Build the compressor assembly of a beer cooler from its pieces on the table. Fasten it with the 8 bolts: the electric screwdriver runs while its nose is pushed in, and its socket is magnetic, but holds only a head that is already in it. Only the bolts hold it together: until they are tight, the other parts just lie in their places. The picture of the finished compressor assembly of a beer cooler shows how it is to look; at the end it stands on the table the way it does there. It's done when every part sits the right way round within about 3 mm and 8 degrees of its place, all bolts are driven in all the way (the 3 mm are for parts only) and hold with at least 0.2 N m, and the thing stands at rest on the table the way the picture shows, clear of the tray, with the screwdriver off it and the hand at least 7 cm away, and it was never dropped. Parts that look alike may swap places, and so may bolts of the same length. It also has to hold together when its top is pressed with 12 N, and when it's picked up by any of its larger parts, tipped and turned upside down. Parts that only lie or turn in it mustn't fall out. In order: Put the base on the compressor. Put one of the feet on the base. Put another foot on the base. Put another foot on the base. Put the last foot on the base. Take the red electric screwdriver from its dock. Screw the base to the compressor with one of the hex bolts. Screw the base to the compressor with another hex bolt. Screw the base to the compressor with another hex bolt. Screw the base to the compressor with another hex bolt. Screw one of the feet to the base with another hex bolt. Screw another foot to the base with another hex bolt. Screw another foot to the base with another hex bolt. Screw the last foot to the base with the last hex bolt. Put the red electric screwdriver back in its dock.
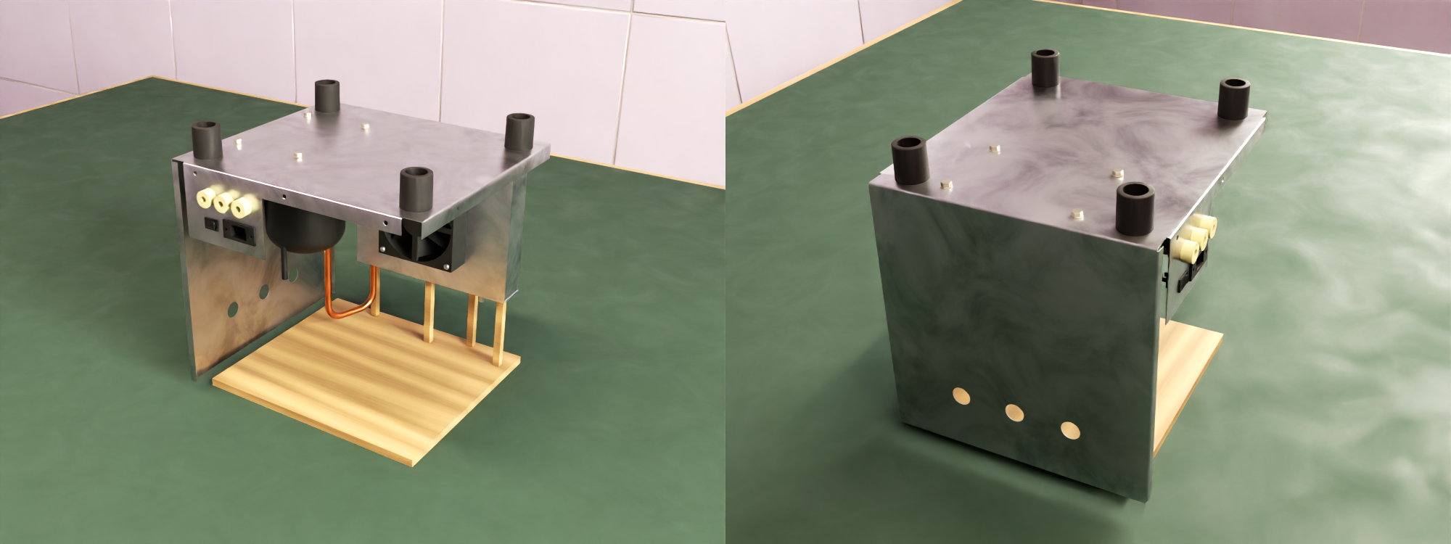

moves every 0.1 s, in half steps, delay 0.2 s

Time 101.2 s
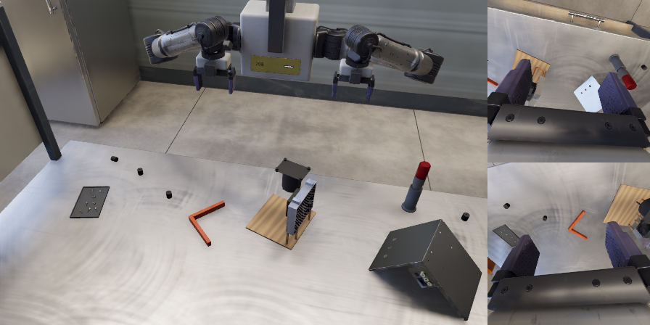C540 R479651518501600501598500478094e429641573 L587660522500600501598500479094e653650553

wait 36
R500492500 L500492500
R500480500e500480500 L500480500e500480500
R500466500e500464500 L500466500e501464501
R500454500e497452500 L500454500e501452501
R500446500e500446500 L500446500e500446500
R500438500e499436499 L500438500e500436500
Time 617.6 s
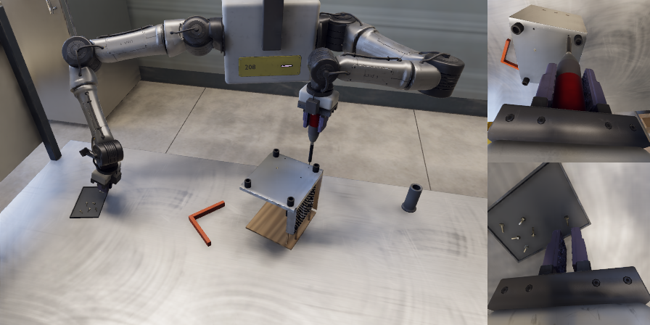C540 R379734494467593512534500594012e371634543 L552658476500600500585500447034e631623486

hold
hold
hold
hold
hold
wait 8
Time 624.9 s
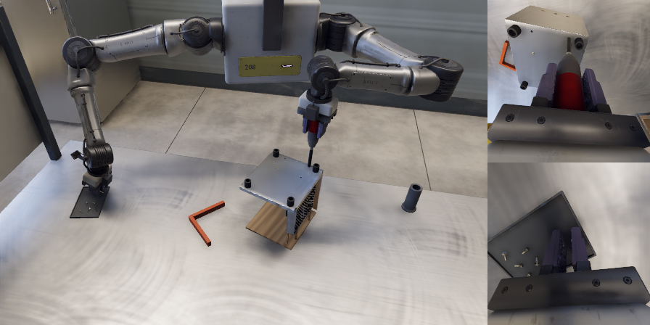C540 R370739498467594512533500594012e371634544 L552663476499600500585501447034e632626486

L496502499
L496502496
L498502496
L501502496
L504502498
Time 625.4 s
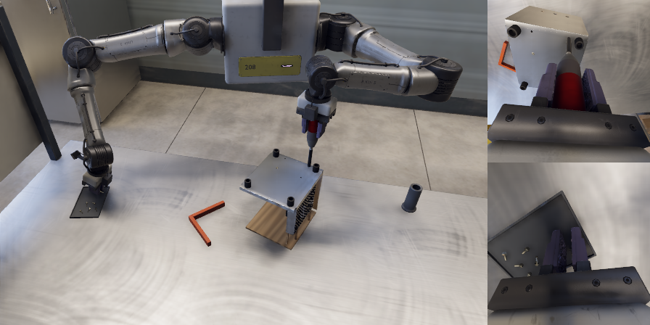C540 R370739498467594512533500594012e371634544 L551663476501600501585500447034e631626486

L504502501
L501504501
hold
hold
L500502500
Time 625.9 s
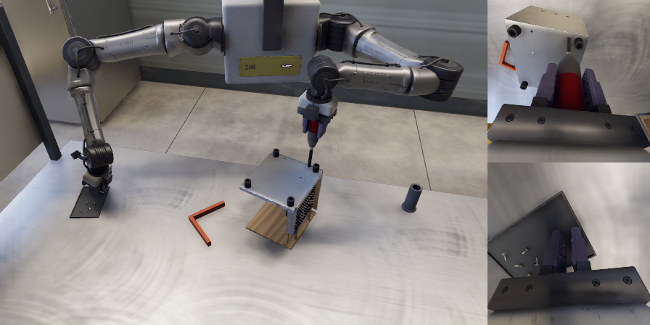C540 R370739498467594512533500594012e371634544 L552663476499600501585501447034e632626486

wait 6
L500504500
L500506500
L500508500
L500508500
L500508500
hold
hold
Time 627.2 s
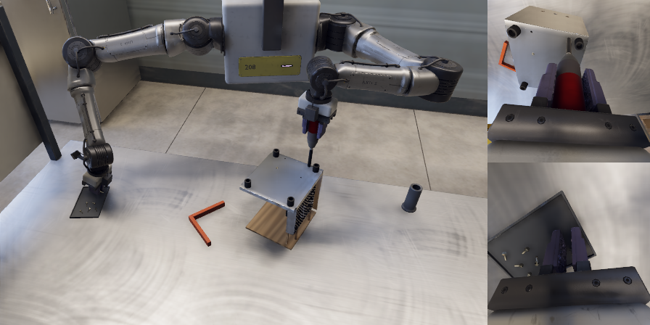C540 R370739498467594512533500594012e371634544 L552664476500600501585501447034e632626486

hold
hold
hold
L500508500
hold
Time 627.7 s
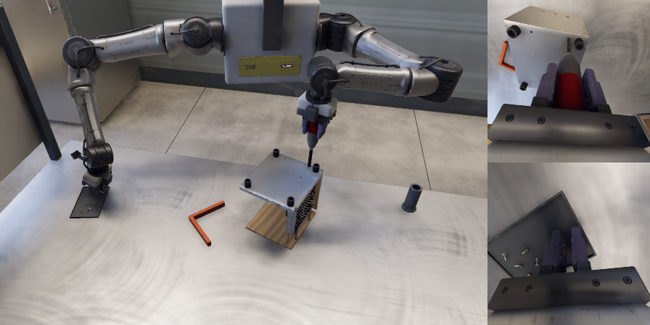C540 R370739498467594512533500594012e371634544 L552664476500600501585501447034e632627486

R500504500499500501488
hold
R500504500500500500500 L500508500
hold
R500504500
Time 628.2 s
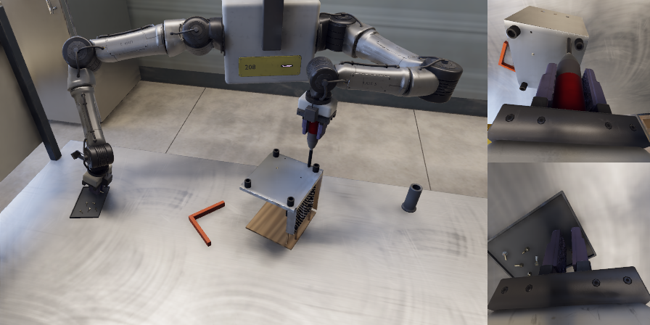C540 R370739497466593511533501594012e371634544 L552664476500600501585501447034e632627486

hold
hold
L500508500
hold
hold
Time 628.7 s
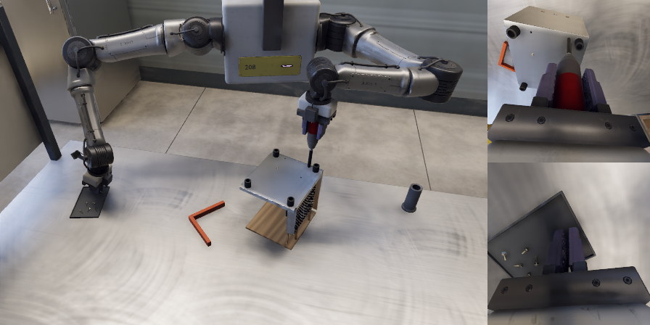C540 R370739498467594511533500594006e371634544 L552664476500600501585501447034e632627486

L500508500
hold
L500508500
L500508500
L500510500
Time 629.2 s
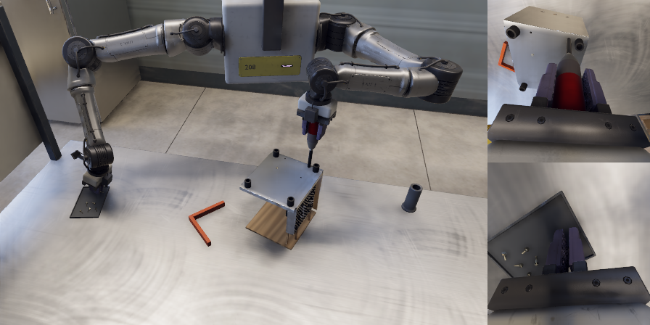C540 R370739498467594511533500594006e371634544 L552665476500600501585501447034e632627486

hold
hold
R497500500 L500508500
R493492499
R483486498
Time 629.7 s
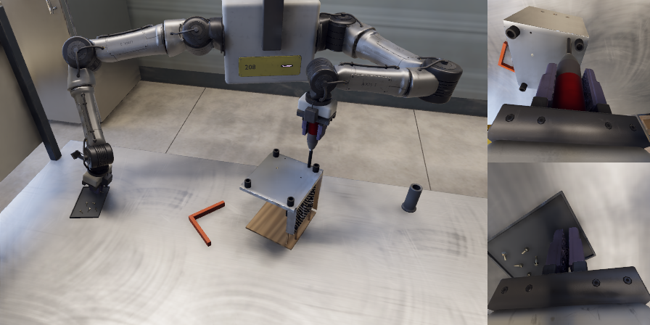C540 R370739498467594511533500594006e371634544 L552665476500600501585501447034e632627486

R469490496 L500508500
R465500497
R477510498 L500510500
R493512499500498500514
R500508500500500500506
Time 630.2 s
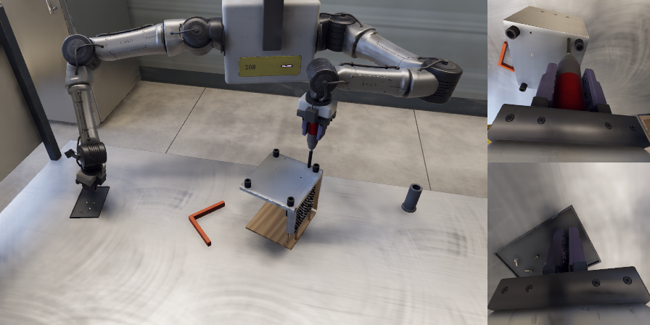C540 R364737497466594511533500594006e371633545 L552665476500600501585501447034e632627486

hold
hold
hold
L500510500
R501500501499500499500
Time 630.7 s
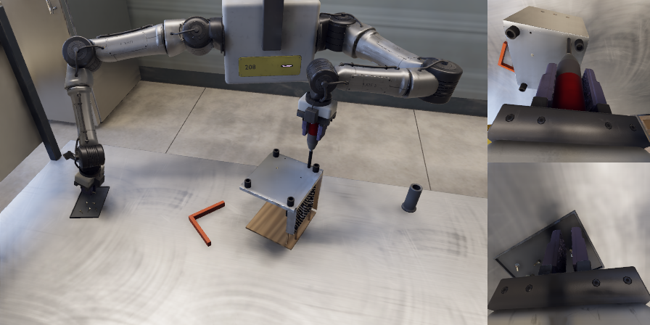C540 R363739497467594511533500594012e371634544 L552665476500600501585501448034e632627486

R506500500498500493500
R511500497495500485500
R514500494492500479500
R517500494492500476500
R518500495492500473500
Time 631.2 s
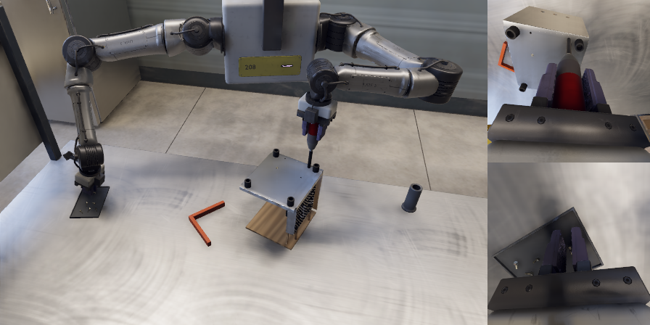C540 R365739497472595510533500594012e371633545 L552665476500600501585501447034e632627486

R520502496492500473500
R518502495492500473500
R518504495491500475500
R514502494491500478500
R513502495494500480500
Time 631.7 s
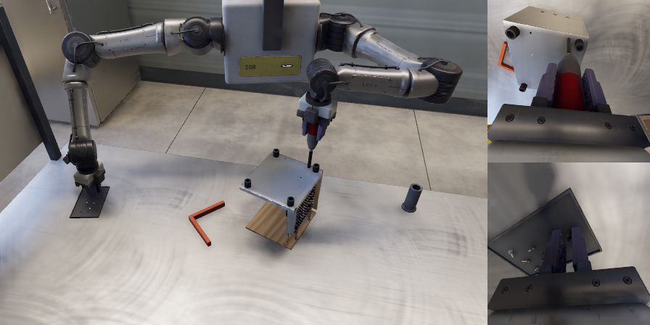C540 R369739495494600502533500594012e371631547 L552665476500600501585501447034e632627486

R508504497
R504506501498500496500
hold
hold
R500502503501500499500
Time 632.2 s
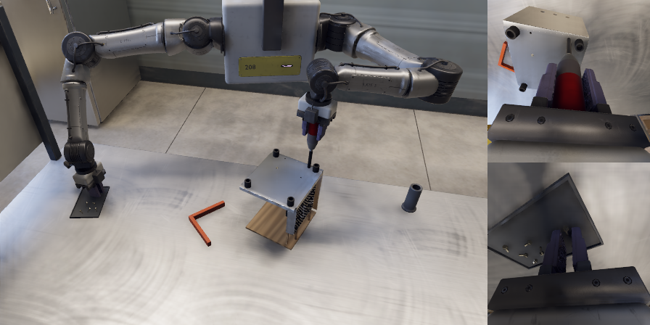C540 R372740494507600497533501594012e371631547 L552665476500600501585501447034e632627486

hold
hold
hold
hold
hold
hold
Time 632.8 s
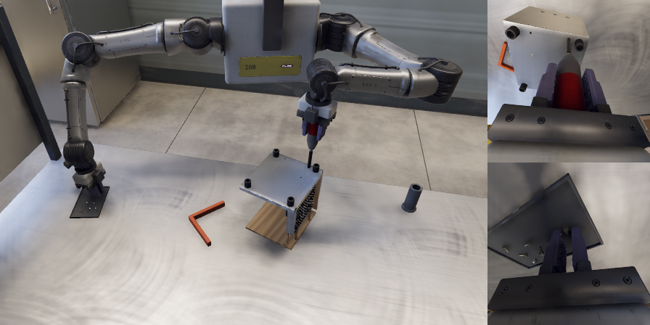C540 R372740494508600497533500594012e371631547 L552665476500600501585501447034e632627486

hold
R501502501500500500488
hold
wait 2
R500502500
hold
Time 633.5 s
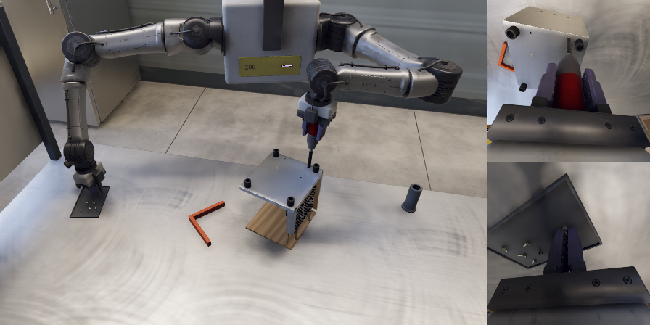C540 R372740494508600497533500594004e371631547 L552665476500600501585501447034e632627486

hold
hold
hold
hold
hold
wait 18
